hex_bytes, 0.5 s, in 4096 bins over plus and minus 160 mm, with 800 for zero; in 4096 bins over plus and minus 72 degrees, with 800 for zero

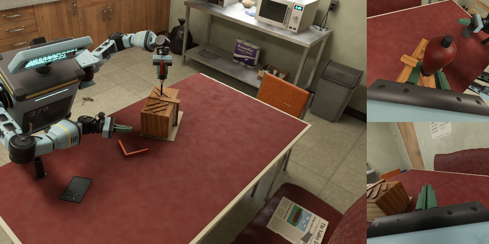R -184 965 1230, 99 10 8, 8 0 -100, 2. L -47 870 1619, 5 69 -72, -100 0 -7, 33. Base. Camera 1174, 5 59 81, 100 -8 0

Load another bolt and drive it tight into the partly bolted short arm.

800800800800800800FFF80080080D800800800CB5800800800
